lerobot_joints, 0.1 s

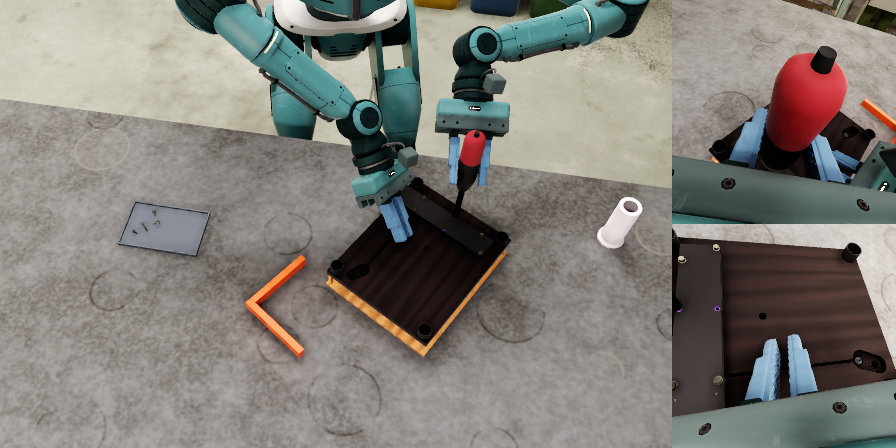R joints 115 5 -134 95 -131 33 70, 570 36 829, 66 31 -69, 67 -65 36, 10. L joints 88 48 -83 121 -144 68 70, 557 132 957, 85 -16 -50, -19 -98 0, 34. Torso joints 263. Base. Camera 1181 -144 1830, -54 6 -84, 10 100 0
{"right_j1.pos": 115.0, "right_j2.pos": 5.3, "right_j3.pos": -133.9, "right_j4.pos": 95.5, "right_j5.pos": -130.7, "right_j6.pos": 33.5, "right_j7.pos": 69.9, "right_grip.pos": 9, "left_j1.pos": 87.7, "left_j2.pos": 47.7, "left_j3.pos": -82.9, "left_j4.pos": 120.5, "left_j5.pos": -144.3, "left_j6.pos": 68.3, "left_j7.pos": 70.0, "left_grip.pos": 31, "t1.pos": 262.9, "forward.pos": 0.0, "left.pos": 0.0, "turn_left.pos": 0.0}

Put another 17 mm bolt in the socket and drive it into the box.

{"right_j1.pos": 114.5, "right_j2.pos": 4.9, "right_j3.pos": -134.2, "right_j4.pos": 95.0, "right_j5.pos": -130.4, "right_j6.pos": 33.3, "right_j7.pos": 69.7, "right_grip.pos": 10, "left_j1.pos": 87.1, "left_j2.pos": 47.6, "left_j3.pos": -83.3, "left_j4.pos": 120.2, "left_j5.pos": -144.8, "left_j6.pos": 67.9, "left_j7.pos": 70.2, "left_grip.pos": 9, "t1.pos": 262.3, "forward.pos": -0.1, "left.pos": 0.0, "turn_left.pos": 0.0}
